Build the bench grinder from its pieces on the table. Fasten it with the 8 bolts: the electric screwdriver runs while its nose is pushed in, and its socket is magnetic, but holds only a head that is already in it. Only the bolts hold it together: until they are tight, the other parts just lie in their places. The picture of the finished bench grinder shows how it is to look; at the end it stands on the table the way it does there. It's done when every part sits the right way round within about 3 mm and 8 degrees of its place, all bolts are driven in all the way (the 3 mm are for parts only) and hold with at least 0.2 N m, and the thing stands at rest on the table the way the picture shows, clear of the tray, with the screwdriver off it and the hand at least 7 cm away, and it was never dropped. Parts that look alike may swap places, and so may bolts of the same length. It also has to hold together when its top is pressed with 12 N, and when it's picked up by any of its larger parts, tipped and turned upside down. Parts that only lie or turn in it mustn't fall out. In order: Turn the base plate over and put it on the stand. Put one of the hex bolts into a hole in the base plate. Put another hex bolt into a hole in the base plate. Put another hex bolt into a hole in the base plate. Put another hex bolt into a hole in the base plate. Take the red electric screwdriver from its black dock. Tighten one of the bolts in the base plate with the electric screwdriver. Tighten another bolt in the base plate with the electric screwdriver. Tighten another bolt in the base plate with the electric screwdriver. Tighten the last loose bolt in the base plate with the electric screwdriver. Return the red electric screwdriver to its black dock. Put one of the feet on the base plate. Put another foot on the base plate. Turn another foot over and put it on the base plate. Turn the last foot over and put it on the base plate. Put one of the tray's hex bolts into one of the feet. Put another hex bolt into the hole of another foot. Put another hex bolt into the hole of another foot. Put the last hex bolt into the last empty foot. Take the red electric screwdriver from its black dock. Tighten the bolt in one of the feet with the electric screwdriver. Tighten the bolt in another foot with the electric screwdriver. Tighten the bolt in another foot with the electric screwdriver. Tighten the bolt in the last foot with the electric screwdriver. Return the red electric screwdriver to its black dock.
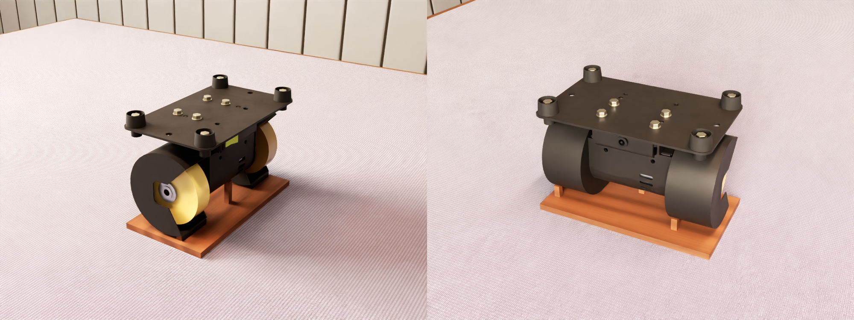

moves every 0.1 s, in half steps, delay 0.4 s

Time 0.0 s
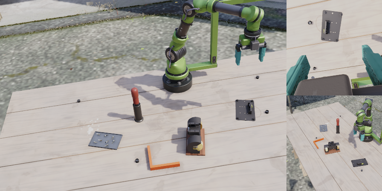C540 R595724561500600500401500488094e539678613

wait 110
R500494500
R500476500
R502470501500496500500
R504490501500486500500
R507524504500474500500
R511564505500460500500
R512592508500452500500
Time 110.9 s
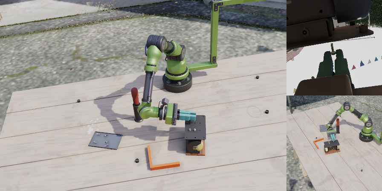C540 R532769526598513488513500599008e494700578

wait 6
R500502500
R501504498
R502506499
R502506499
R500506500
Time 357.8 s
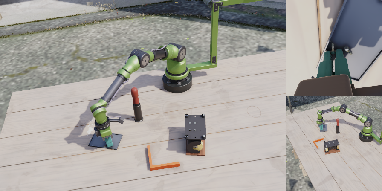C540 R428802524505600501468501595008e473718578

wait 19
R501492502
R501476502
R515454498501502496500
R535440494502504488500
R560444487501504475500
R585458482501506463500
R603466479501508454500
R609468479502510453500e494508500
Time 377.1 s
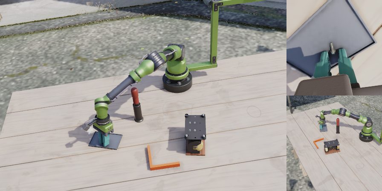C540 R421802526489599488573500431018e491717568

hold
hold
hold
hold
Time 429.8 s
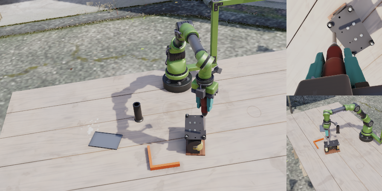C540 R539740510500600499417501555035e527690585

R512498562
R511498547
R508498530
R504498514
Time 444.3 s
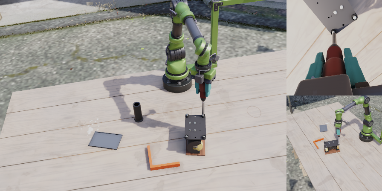C540 R541744536501600499417501556035e523675612

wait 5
R499510502
hold
R499508502
hold
R498508501
hold
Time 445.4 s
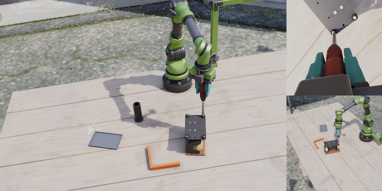C540 R541744536501600499417501556035e523675612

hold
R498510499
hold
R499508498
R501508498
hold
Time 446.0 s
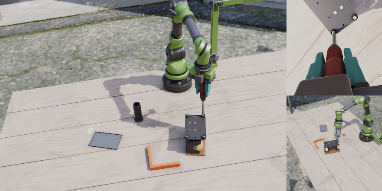C540 R541744536501600499417502556035e523675612

R502508501
R503508503
R503508505
R501508504
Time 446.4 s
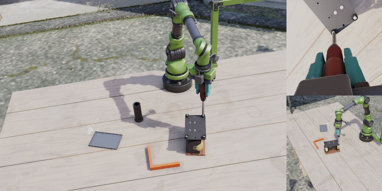C540 R541744536501600500417501556035e523675611

R498508506
hold
R497510503
R493510502
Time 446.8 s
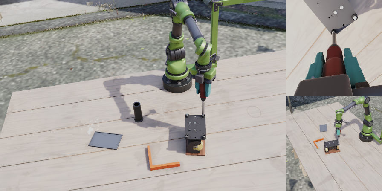C540 R541744536500600499417501556035e523675612

R494508500
R494508498
R497510497
R499510496
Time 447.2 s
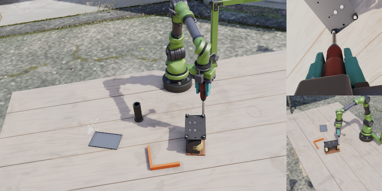C540 R541744537501600498417502555035e523675613

R501508498
R501508502
R502508507
hold
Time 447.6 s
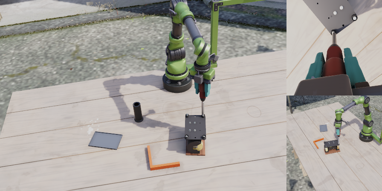C540 R541744536501600499417502556035e523675612

hold
R501510504
hold
hold
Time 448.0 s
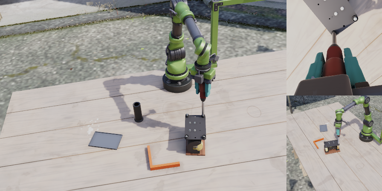C540 R541744536501600498417502556035e523675612

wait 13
R501504504
R501500502
R501496502
R501496502
R500498500
hold
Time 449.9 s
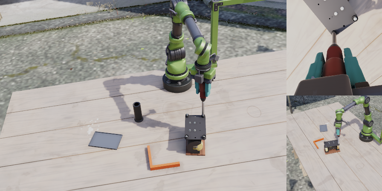C540 R541743536500600498417502556035e523675612

R500498500
hold
hold
R500500500
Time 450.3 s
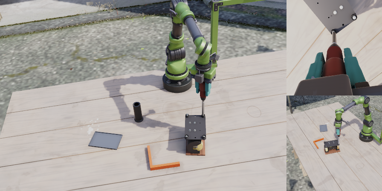C540 R541743536500600500417500555035e523675611

R500504500
R500510500
R501510502
hold
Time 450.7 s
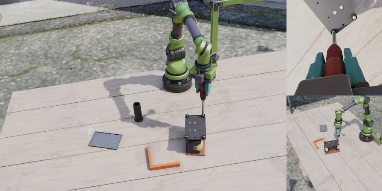C540 R541743536500600500417500555035e523675611

R501508502
hold
R501508504
R501510504
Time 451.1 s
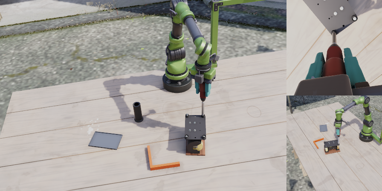C540 R541743536500600498417501556035e523675612

hold
hold
R501508504
R501510504
hold
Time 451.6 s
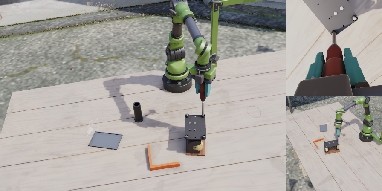C540 R541744536500600498417501556035e523675612

R499510504
hold
R499510502
R501510502
R501510502
R503510503
hold
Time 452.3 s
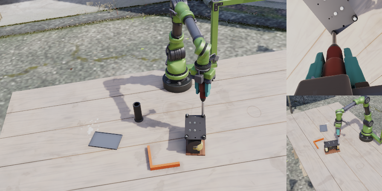C540 R541744536501600498417502555035e523675612

R503510503
R503510505
R502510507
R502510507
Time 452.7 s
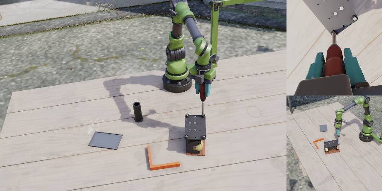C540 R541744536500600498417501556035e523675612

R500510506
hold
R498510506
R497510503
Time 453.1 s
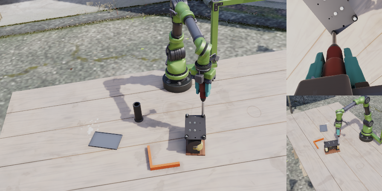C540 R541744536500600498417501556035e523675612

R498510501
R498512499
R500510500
R502510499
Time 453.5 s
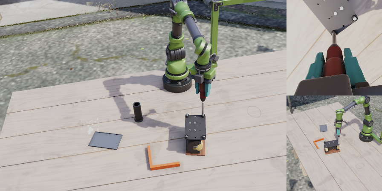C540 R541744536500600497417502555035e523675613

R504510499
R506510502
R507510504
R506510506
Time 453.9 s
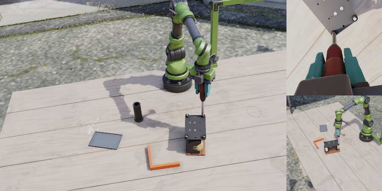C540 R541744536501600499417501556035e523675612

R506508508
R503508509
R499510510
R498510508
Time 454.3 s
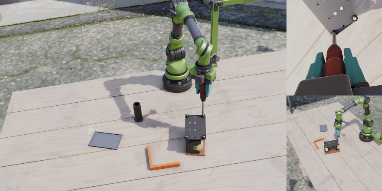C540 R541744536499600499417500556035e524675611

R496510505
R497510503
R500510500
R502510501
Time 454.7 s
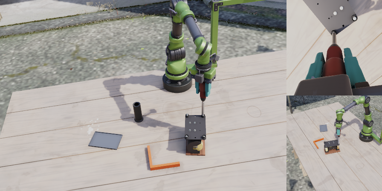C540 R541744537500600497417502555035e523675613

hold
R501510502
hold
hold
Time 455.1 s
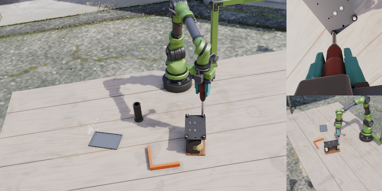C540 R541744536500600498417501556035e523675613

hold
hold
hold
R501512502
R501510502
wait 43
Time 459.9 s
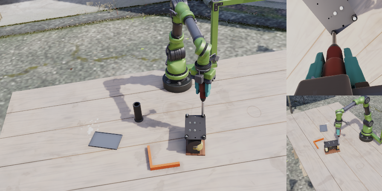C540 R541744536500600499417501556035e523675612

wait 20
R501504502
R501500502
R502496501
R502494501
hold
hold
hold
hold
